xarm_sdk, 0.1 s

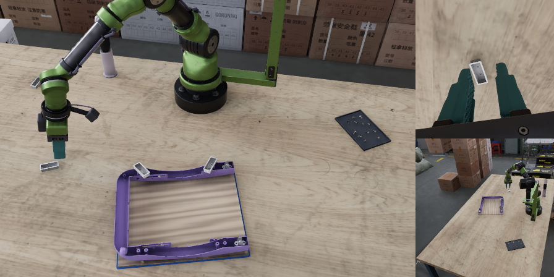R 374 -306 82, 7 -15 -99, 92 40 0, 29. Camera 1114 230 961, -69 -13 -71, -18 98 0
arm.set_servo_cartesian([373.5, -306.4, 82.1, 179.8, 9.7, 113.4])
arm.set_gripper_position(260)

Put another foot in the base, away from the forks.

arm.set_servo_cartesian([375.6, -340.4, 57.1, 179.5, 10.8, 116.4])
